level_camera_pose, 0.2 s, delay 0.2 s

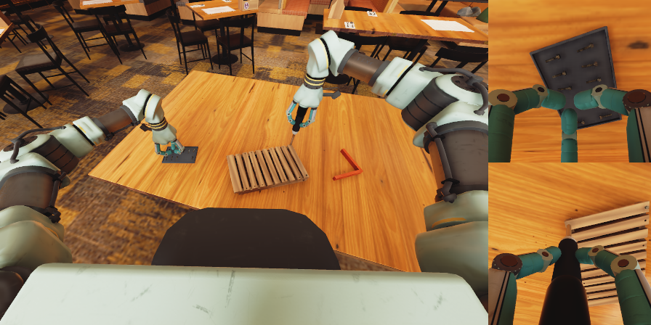R 214 418 498, 0 100 2, -52 2 -86, 22, tips 0 -20 146, 14 8 146, -18 11 146. L -309 554 458, 0 100 0, -20 0 98, 12, tips 0 14 132, 12 -7 132, -12 -7 133. Base. Camera 597, 0 81 58, 100 0 0
R554605374500600502448502414022t500500500i500500500m500500500 L423639364500600500480500598012t500500500i500500500m500500500 B500500500

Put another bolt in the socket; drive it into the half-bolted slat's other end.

R554606375500600502448501414008t498521490i480489487m525482483
